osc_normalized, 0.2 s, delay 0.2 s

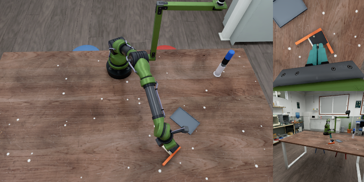R 537 246 110, -1 31 -95, 93 36 11, 6. Camera 773 56 1013, -51 4 -86, 4 100 2

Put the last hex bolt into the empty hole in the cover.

[0.012, -0.011, -0.063, 0.061, 0.065, -0.047, 0.86]
